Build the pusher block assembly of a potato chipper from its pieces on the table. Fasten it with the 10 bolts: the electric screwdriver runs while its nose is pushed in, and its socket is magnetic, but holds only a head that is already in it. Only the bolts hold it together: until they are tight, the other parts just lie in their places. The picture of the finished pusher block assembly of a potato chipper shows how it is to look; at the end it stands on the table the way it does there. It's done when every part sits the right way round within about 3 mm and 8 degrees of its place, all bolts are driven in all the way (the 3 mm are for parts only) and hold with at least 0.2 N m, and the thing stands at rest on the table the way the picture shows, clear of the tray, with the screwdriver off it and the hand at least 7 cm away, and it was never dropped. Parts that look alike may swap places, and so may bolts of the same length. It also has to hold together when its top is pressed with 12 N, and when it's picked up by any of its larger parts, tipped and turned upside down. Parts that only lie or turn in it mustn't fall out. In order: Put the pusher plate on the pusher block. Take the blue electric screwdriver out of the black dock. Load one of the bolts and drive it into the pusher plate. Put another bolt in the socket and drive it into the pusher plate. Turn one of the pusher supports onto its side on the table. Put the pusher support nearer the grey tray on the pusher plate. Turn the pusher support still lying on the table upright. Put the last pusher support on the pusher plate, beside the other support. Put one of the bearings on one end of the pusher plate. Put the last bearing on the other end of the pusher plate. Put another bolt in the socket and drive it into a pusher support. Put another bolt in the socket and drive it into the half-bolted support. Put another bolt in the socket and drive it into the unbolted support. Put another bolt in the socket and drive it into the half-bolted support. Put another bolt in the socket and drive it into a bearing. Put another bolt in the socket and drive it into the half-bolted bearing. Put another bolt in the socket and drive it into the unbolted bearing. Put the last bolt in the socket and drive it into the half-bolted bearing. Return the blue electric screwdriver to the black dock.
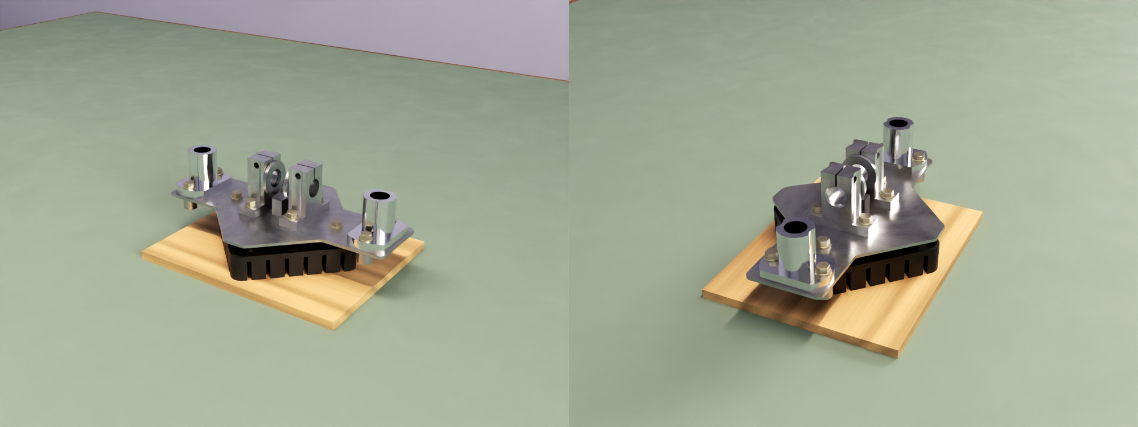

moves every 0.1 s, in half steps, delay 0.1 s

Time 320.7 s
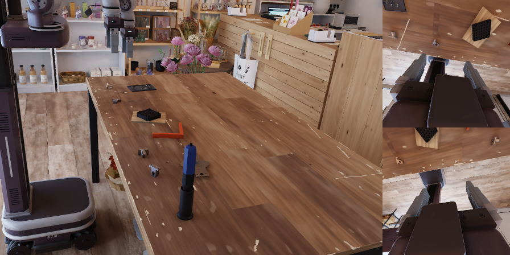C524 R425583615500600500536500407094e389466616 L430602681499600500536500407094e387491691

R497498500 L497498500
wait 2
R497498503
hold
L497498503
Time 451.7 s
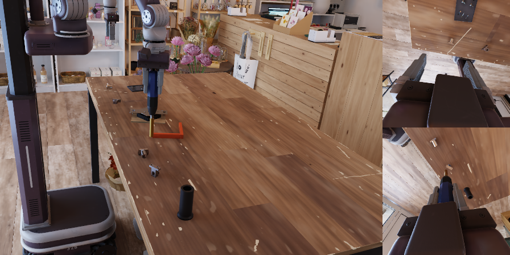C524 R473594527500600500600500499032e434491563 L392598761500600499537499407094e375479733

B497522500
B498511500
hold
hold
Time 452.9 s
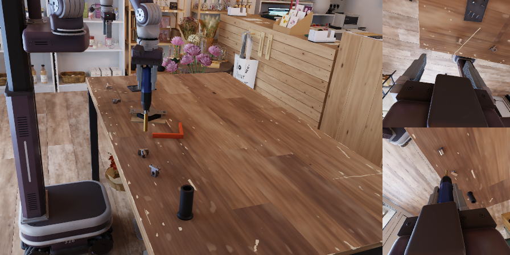C524 R470594533500600500600500499032e431491568 L388597767500600499537500407094e372479738

hold
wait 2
R497496500500502500500 L499502501500498500460
R497494503500508500500 L506510500500494500460
R497494508500512500500 L517522497499486499460
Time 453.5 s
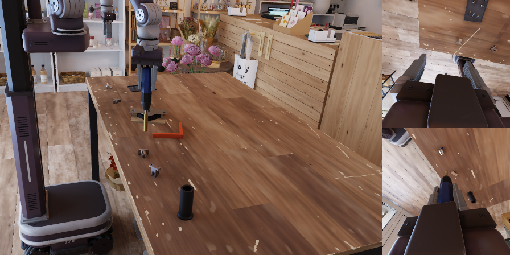C524 R470594533500600500600500498032e431491568 L388598767500600499538500407067e373480738

R500494525501516499500 L534538497499474499460
R503494545501518499500 L548554497499464499467
R503492565500514500500 L559570497497456500500
R498492581 L564578496496450499500
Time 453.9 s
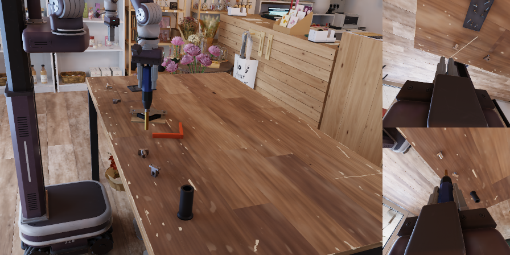C524 R470594539500600500599500486032e431489573 L397607766500600498557499418008e382489743

R500492591500502500500 L566580493497448497500
R503490593 L566580490499448499500
R503490596 L565582492497448500500
R503490596 L566582493497446500500
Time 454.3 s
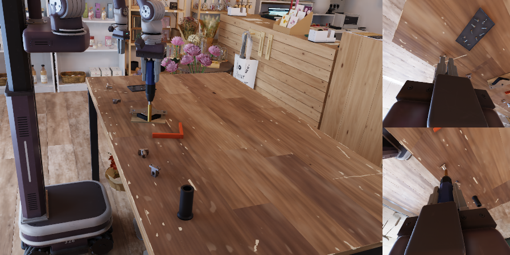C524 R471593559500600499599500484032e431483583 L411625765499600496583498444008e395505747

R503490596 L565580494499448499500
R501490595 L564578496499448499500
R501490595 L561574496497448500500
R500490596 L559572494497452500500
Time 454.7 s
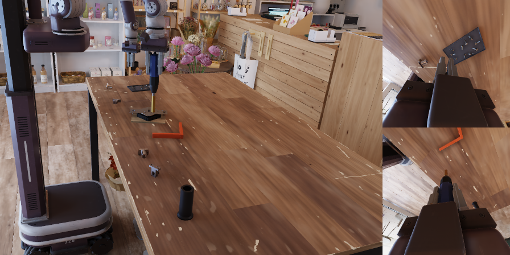C524 R472592579500600499599500484032e430480594 L425642764500600494598499480008e405523748

R501492595 L551564497497462500500
R503494593 L540552497500472500500
R501492592 L524536499501482499500
R501490592 L508520500
